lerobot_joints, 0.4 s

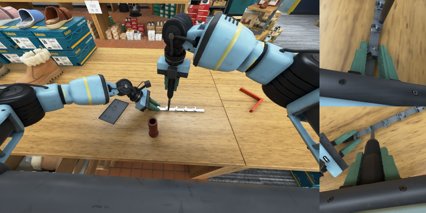R joints 120 12 -82 78 -91 98 75, 555 -28 938, -1 1 -100, -17 -99 -1, 28. L joints 107 32 -102 83 -54 38 -64, 560 34 781, 1 -74 -67, -100 -2 0, 19. Torso joints 368. Base. Camera 202 4 1261, 60 3 -80, 5 -100 0
{"right_j1.pos": 120.2, "right_j2.pos": 12.3, "right_j3.pos": -82.1, "right_j4.pos": 77.8, "right_j5.pos": -90.9, "right_j6.pos": 97.9, "right_j7.pos": 75.2, "right_grip.pos": 25, "left_j1.pos": 107.4, "left_j2.pos": 31.5, "left_j3.pos": -101.8, "left_j4.pos": 82.5, "left_j5.pos": -53.8, "left_j6.pos": 37.7, "left_j7.pos": -63.8, "left_grip.pos": 18, "t1.pos": 367.7, "forward.pos": 0.0, "left.pos": 0.0, "turn_left.pos": 0.0}

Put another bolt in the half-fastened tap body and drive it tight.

{"right_j1.pos": 123.2, "right_j2.pos": 11.6, "right_j3.pos": -80.3, "right_j4.pos": 76.2, "right_j5.pos": -88.6, "right_j6.pos": 100.8, "right_j7.pos": 74.7, "right_grip.pos": 0, "left_j1.pos": 107.3, "left_j2.pos": 31.7, "left_j3.pos": -101.5, "left_j4.pos": 82.5, "left_j5.pos": -53.5, "left_j6.pos": 38.0, "left_j7.pos": -64.2, "left_grip.pos": 27, "t1.pos": 367.8, "forward.pos": 0.0, "left.pos": -0.2, "turn_left.pos": 0.0}
